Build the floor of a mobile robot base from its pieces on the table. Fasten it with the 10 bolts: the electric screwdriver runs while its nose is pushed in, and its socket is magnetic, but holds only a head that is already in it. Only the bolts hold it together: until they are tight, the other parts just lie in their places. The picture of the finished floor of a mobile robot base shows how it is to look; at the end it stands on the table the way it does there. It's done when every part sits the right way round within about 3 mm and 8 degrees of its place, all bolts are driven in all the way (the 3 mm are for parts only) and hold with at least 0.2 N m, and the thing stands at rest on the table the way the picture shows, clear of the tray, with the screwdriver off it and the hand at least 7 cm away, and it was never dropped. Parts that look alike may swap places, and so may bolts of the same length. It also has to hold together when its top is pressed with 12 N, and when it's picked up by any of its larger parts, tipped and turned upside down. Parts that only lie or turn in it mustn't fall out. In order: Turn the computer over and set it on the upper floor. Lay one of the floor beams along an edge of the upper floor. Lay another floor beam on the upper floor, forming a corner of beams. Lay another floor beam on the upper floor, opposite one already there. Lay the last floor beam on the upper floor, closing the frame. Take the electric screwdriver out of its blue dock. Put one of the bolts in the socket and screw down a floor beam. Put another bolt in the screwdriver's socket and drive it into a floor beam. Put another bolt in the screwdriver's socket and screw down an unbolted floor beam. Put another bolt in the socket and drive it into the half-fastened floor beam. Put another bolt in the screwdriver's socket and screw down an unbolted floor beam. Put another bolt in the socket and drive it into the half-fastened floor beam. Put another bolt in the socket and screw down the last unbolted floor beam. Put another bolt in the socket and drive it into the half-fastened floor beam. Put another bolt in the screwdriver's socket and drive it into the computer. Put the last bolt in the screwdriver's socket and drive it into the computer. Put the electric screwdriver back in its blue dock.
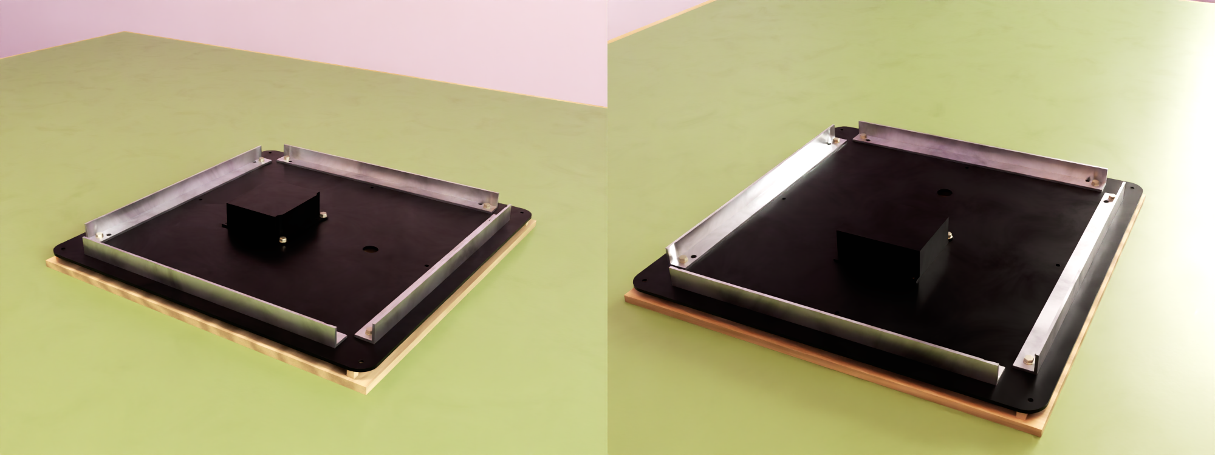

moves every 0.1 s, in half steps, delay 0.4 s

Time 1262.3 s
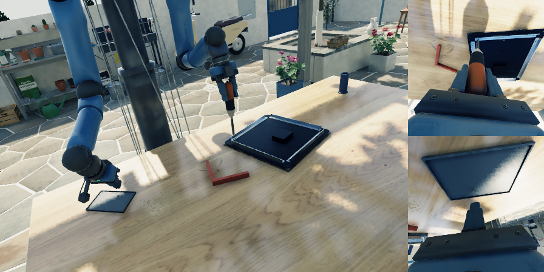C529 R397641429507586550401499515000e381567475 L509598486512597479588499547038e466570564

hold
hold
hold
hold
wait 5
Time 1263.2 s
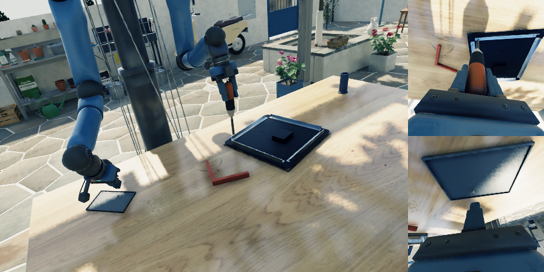C529 R398641429507587550401499515000e381567475 L509598486512597479588499547038e466570564

hold
hold
hold
hold
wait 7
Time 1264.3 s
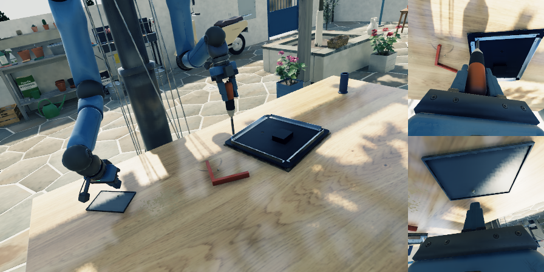C529 R398641429507587550401499515000e381567475 L509598486512597479588499547038e466570564

hold
hold
hold
hold
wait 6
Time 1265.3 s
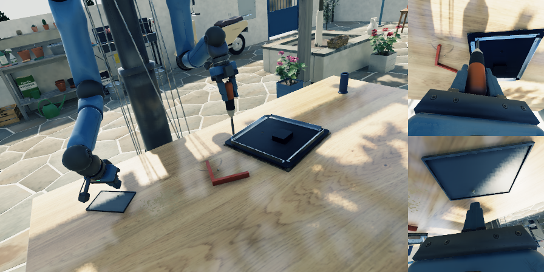C529 R398641429507587550401499515000e381567475 L509598486512597479588499547038e466570564

hold
hold
hold
hold
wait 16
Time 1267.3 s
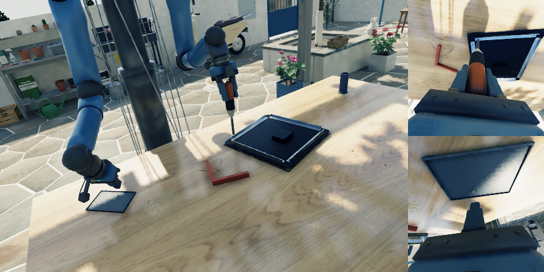C529 R398641429507587550401499515000e381567475 L509598486512597479588499547038e466570564

hold
hold
hold
hold
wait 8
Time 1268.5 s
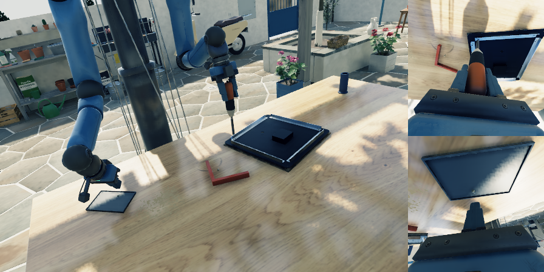C529 R398641429507587550401499515000e381567475 L509598486512597479588499547038e466570564

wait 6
R497502499 L499498498
R496508495 L496502495
R497512492 L495506493
R498514494 L496510495
R499512496 L499510498
R499510498 L499506503
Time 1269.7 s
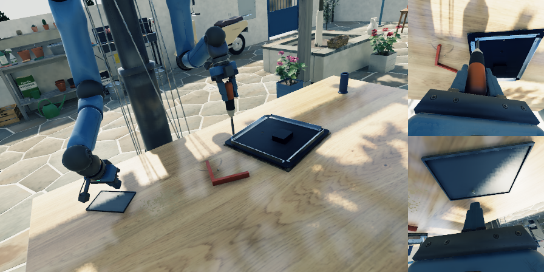C529 R397642429507587550401499515000e381567475 L509598486512597479588499547038e466570564

R499508496 L499502503
R497504491 L499500503
R496500484
R497500480
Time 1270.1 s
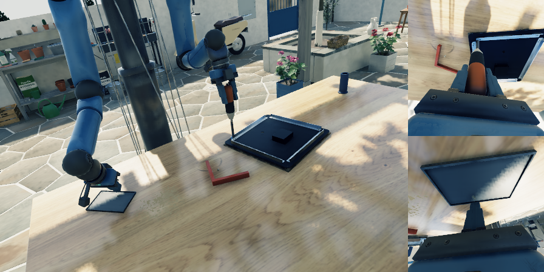C529 R397645427507586550401499515000e382566472 L508601485512597479588499547038e466570564

R497500480
R496498482
R496494489
R499484496
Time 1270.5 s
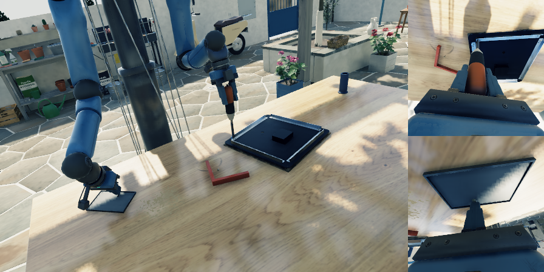C529 R397645425507587550401500515000e382565468 L508602485512597479588499547038e466570564

R501482502490498502500
R501488504470494505500
R499494504451492505500
R499498503443490506500
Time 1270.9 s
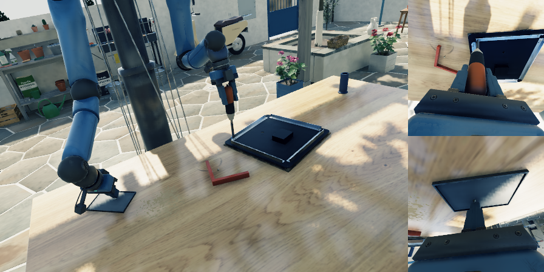C529 R396645422507586550401499515000e382564466 L508602485512597479588499547038e466570564

R498498501447492506509
R500496500463494503500
R499498498479496501500
hold
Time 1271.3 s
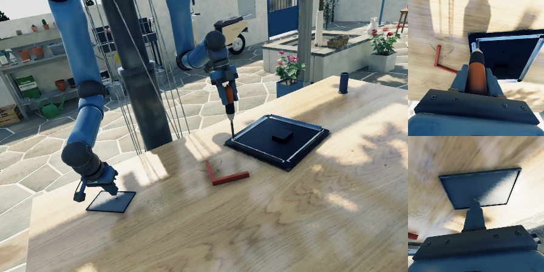C529 R396642422503595530401500511000e381569481 L508602485512597480588499547038e466570564

R500502500498500501500
hold
hold
hold
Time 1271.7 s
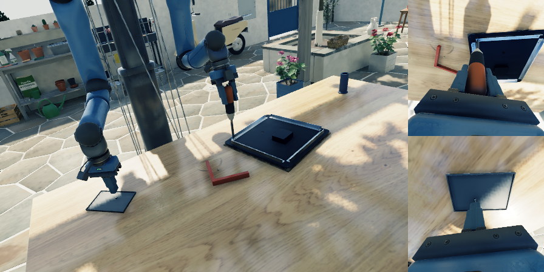C529 R396642422499600501400499506002e378571498 L508602485512597479588499547038e466570564

hold
hold
hold
hold
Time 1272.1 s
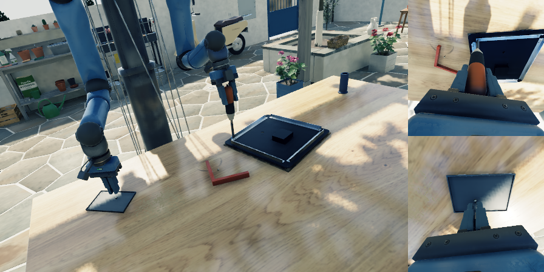C529 R396642422499600500400499506008e378571498 L508602485512597480588499547038e466570564

hold
hold
hold
hold
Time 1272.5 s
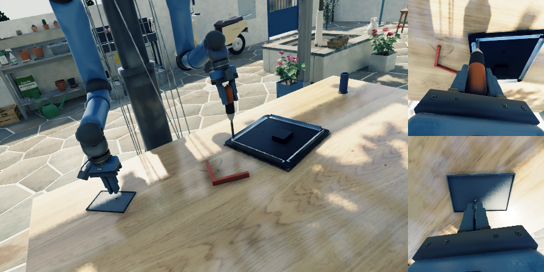C529 R396642422499600500400499506008e378571498 L508602485512597479588499547038e466570564

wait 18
R500502500500502500500
R501506504500510500500 L499500503
R505512507500518500500 L499502503
R505518509500526500500 L499502503
R503518509499526498500
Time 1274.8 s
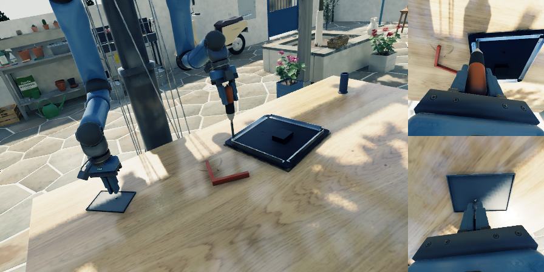C529 R396642422499600500400499507008e378571498 L508602485512597479588499547038e466570564

R502516506499516498500 L501504502
R503516501500508500500
R503514501 L499504503
R501508502500500500497
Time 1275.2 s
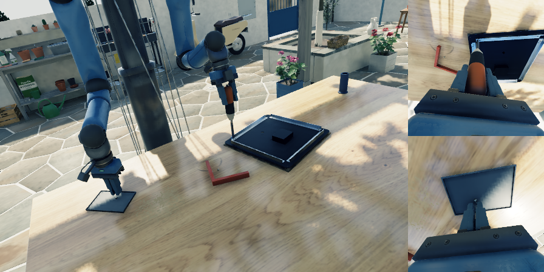C529 R397645423499600500402499522008e378571499 L508602485512597479588499547038e466570565

L498502501
R500500500 L497502499
hold
L499504498
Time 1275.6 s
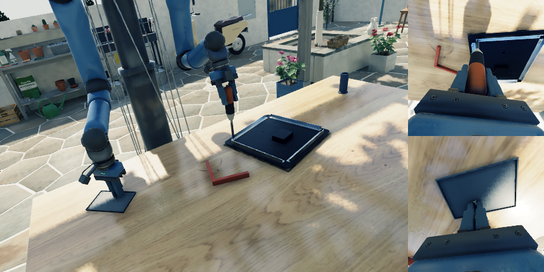C529 R397649424500600500404499527008e378571499 L508602486513597479588499547038e465570565

R500500500500500500497 L503504497
L504504499
L503504501
R500500500500500500507 L499504504
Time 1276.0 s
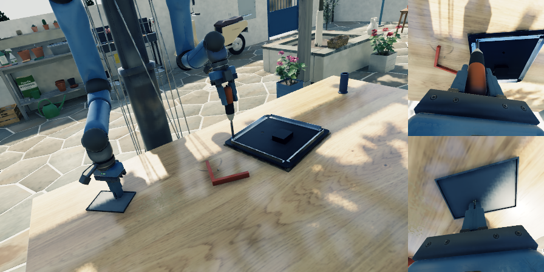C529 R397649424500600500404500527002e378571499 L508602485513597479588498547038e466570565

hold
L496504501
L496504499
L496506499
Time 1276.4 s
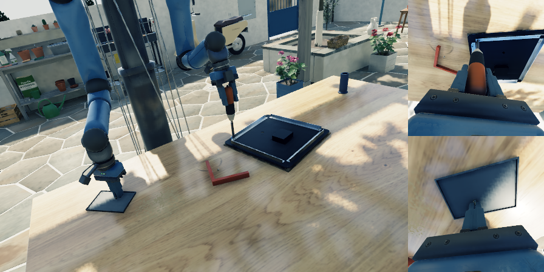C529 R397649424500600500404500527002e378571499 L508602485512597479588499547038e466570565

L498508501
hold
L501506502
hold
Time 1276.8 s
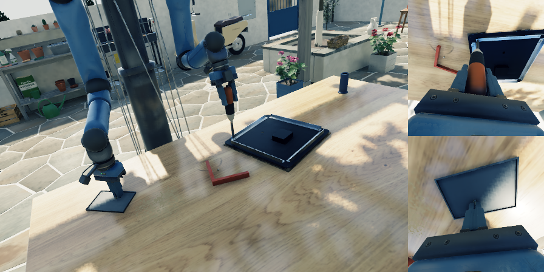C529 R397649424500600500404500527002e378571499 L508602485513597479588499547038e465570565

hold
hold
hold
hold
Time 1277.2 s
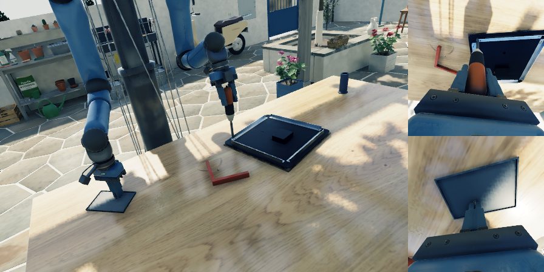C529 R397649424500600500404500527002e378571499 L507603485512597479588499547038e465570565

hold
hold
hold
hold
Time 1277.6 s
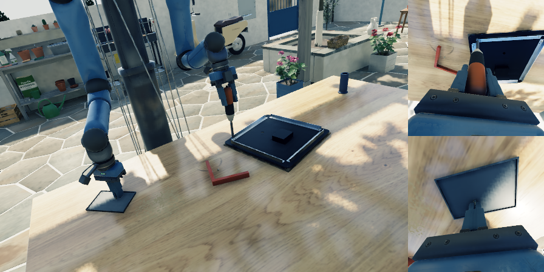C529 R397649424500600500404500527002e378571499 L508603485513597479588498547038e466570565

hold
hold
hold
hold
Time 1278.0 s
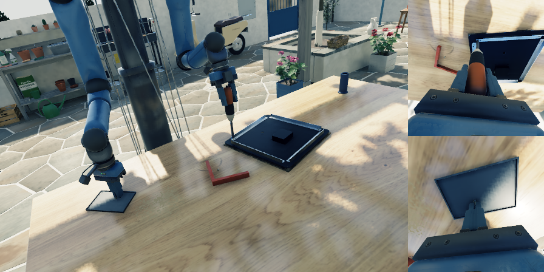C529 R397649424500600500404500527002e378571499 L507603485512597479588499547038e465570565

hold
hold
hold
hold
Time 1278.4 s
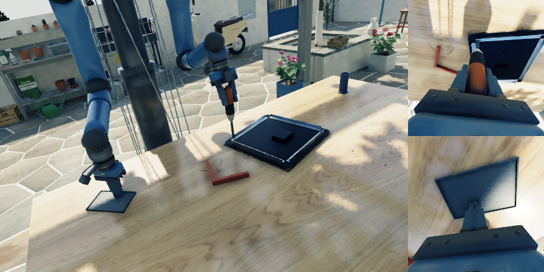C529 R397649424500600500404500527002e378571499 L508603485513597479588499547038e465570565

hold
hold
hold
hold
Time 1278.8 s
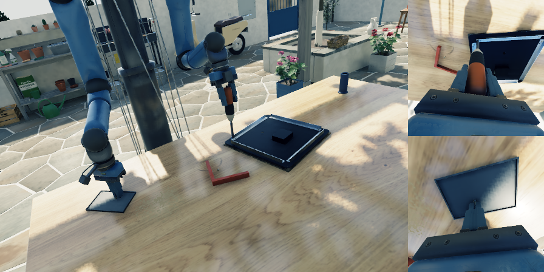C529 R397649424500600500404500527002e378571499 L507603485513597479588499547038e466570565

hold
hold
hold
hold
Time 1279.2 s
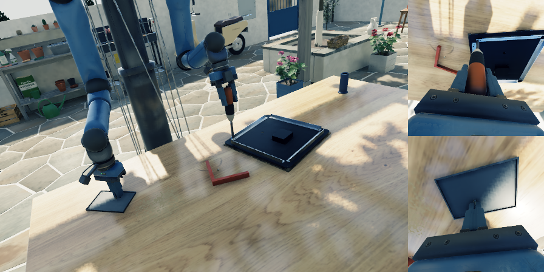C529 R397649424500600500404500527002e378571499 L507603485512597479588499547038e466570565

hold
R500494500 L501502502
R499484498 L500498500
R509474501502510495500 L500496500
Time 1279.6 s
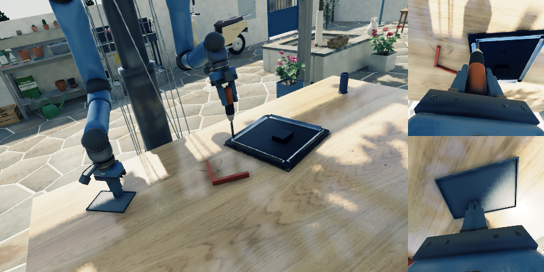C529 R397649424500600500404500527002e378571499 L508603485513597479588499547038e465570565

R527468505503526486500 L501496502
R545474507506542476500
R557484509512556468500 L500496500
R562490512517564464500
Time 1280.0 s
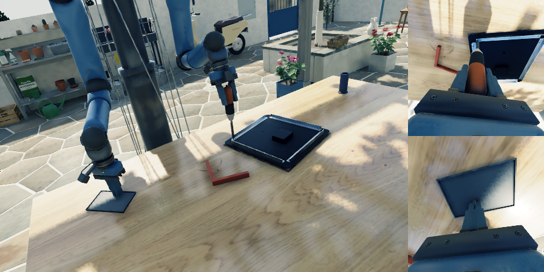C529 R398645424501600501405501530002e378571499 L508602485512597479588499547038e466570565

R562494514521566465500
R560494514528566466500
R559494515531564468500
R558494513534562471500
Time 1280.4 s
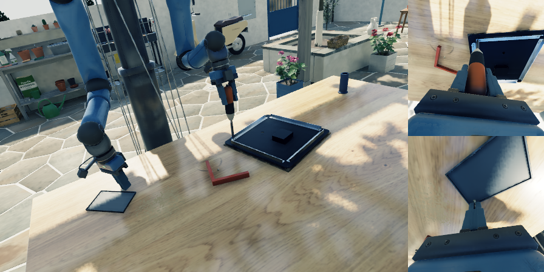C529 R410641426524597504426516566002e378571500 L508602485512597480588499547038e466570565

R558492513538560471500
R557490511544558474500
R555490512546556475500
R553492513549554476500
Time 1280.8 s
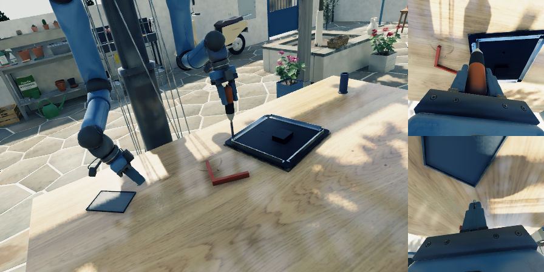C529 R423640429549587507471509595002e377571501 L508602485512597479588499547038e466570565

R549492512551554477500
R548492510554552478500
R549492512556548480500
R548492510559546481500
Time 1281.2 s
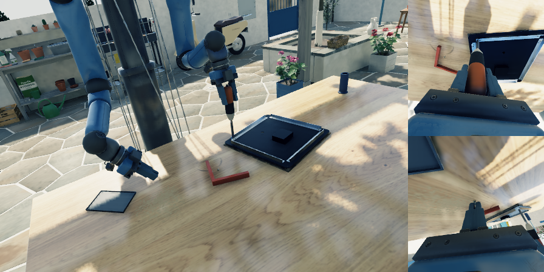C529 R436638432568573509513475596002e378571500 L508602485512597479588499547038e466570565

R546492509560546483500
R545492507562544484500
R543492508564542483500
R543492508562540484500
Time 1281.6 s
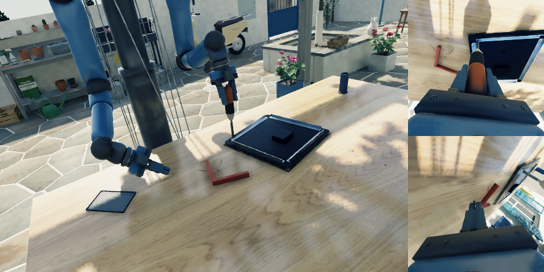C529 R445637434580559509537440571002e378571500 L508602485512597479588499547038e466570565

R543492508565538485500
R543492508565538485500
R541494508567536484500
R539494509567534486500
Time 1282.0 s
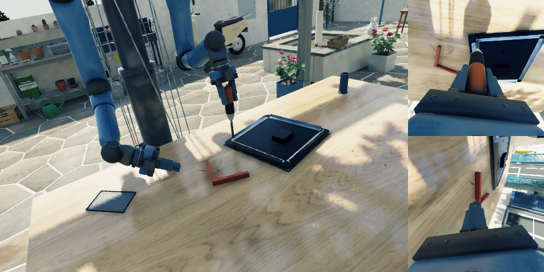C529 R457635436590544505543411513002e378571498 L508602485512597479588499547038e466570565

R541492507567534486500
R541494507567532486500
R541494507569532486500
R541494507569530486500
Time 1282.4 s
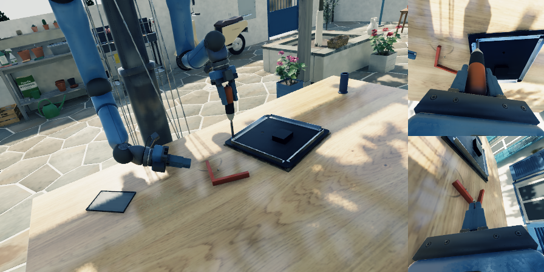C529 R465634437594534499531413463002e379571498 L508602485512597479588499547038e466570565

R541494507569530486500
R538494505565528487500
R534496505559524487500
R527496503545520490500
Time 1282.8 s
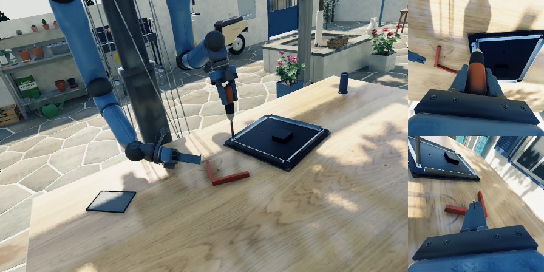C529 R476632439596526490505449414002e381571497 L508602485512597479588499547038e466570565

R516498503530512494500
R507498502516506496500
R503498501
hold
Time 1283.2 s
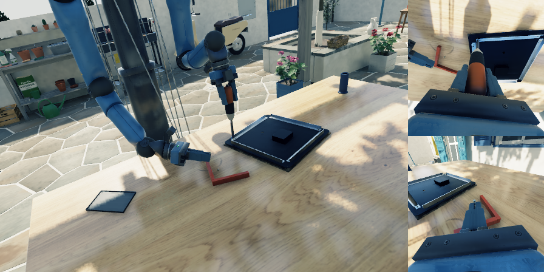C529 R484631440596523483484492402002e382571496 L508602485512597479588499547038e466570565

R500500500500500500500
hold
hold
hold
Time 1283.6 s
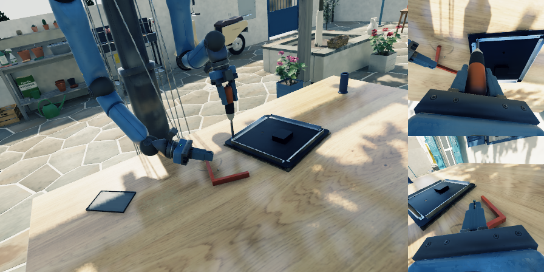C529 R485631440596523482481499402002e382571496 L508602485512597479588499547038e466570565

hold
R498498501
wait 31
L501498502
L501500502
L501502502
hold
L499502503
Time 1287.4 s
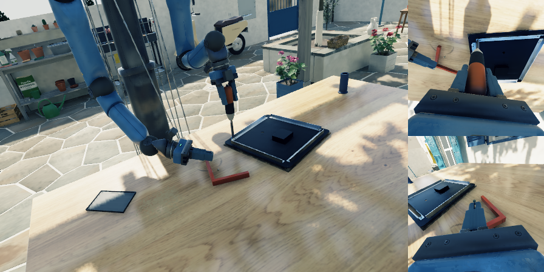C529 R485631440596523482481499402002e382571496 L508602485512597479588499547038e466570565

hold
hold
L500498500
hold
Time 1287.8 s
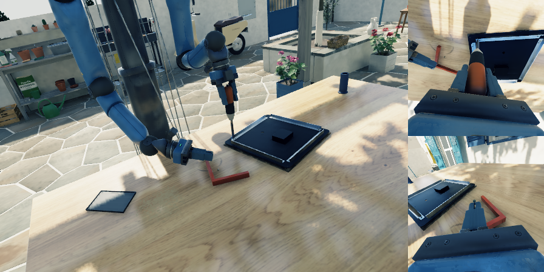C529 R485631440596523482481499402002e382571496 L508602485512597479588499547038e466570565

L502498499
hold
L503496501
hold
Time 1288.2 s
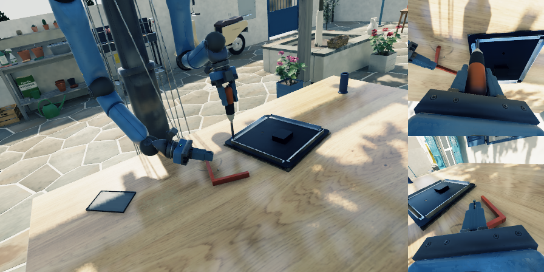C529 R485631440596523482481499402002e382571496 L508603486512597479588499547038e465570565

L499498504
hold
L496498501
L496498499
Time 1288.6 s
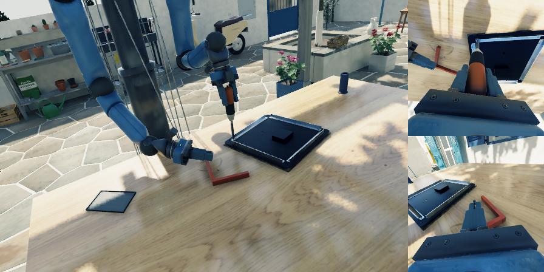C529 R485631440596523482481499402002e382571496 L508603486512597479588500547038e466570565

L499498496
L501498497
L502498499
L501500502
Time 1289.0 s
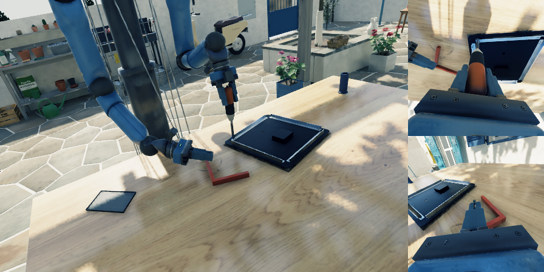C529 R485631440596523482481499402002e382571496 L508603486512597479588499547038e465570566

hold
L501500502
hold
hold
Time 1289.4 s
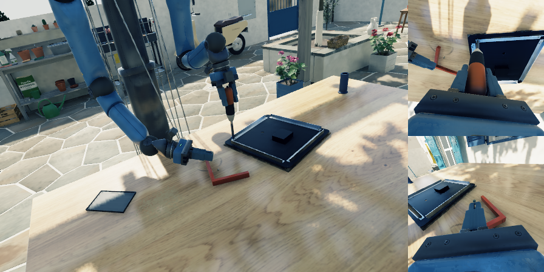C529 R485631440596523482481499402002e382571496 L508603485512597480588499547038e466570565

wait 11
L501504497
L503506497
L503508497
L501510497
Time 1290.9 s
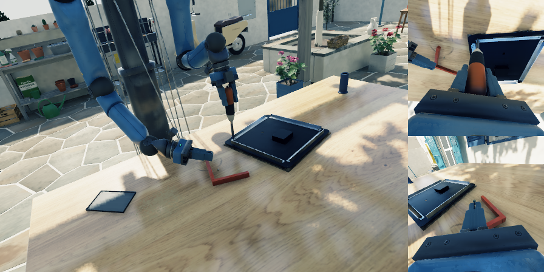C529 R485631440596523482481499402002e382571496 L508603486512597479588499547038e465570565

L501510497
R502500499
L502508499
L502510499
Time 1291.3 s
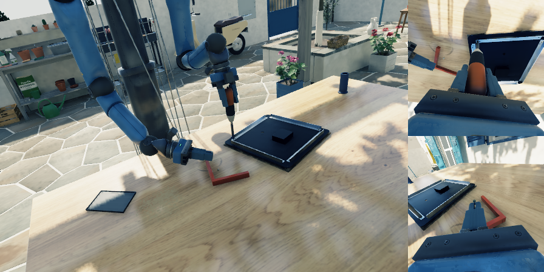C529 R485631440596523482481499402002e382571496 L508604485512597480588499547038e466570565

hold
L501510497
hold
L501512497
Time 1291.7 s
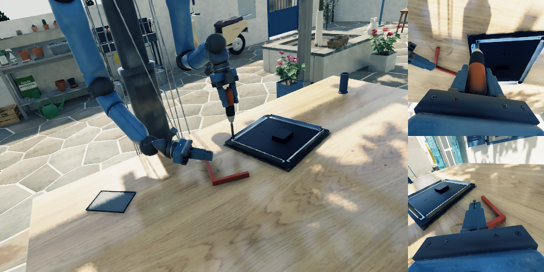C529 R485631440596523482481499402002e383571496 L508604485512597480588499547038e466570565

hold
hold
L502512499
hold
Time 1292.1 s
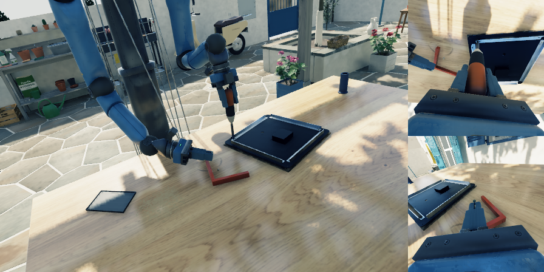C529 R485631440596523482481499402002e383571496 L508604485512597480588499547038e466570565

hold
L504514499
hold
L501516497
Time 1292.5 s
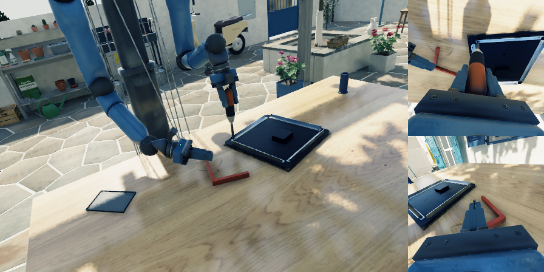C529 R485631440596523482481499402002e383571496 L508605485512597480588499547038e466570565

hold
hold
L504514499
hold
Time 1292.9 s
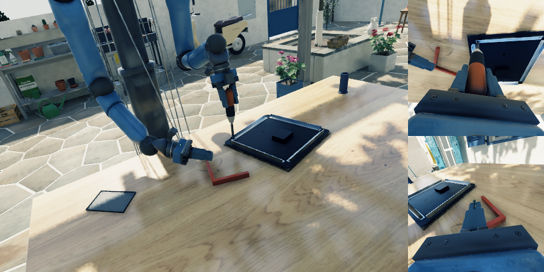C529 R485631440596523482481499402002e383571496 L508605485512597480588499547038e466570565

hold
hold
hold
hold
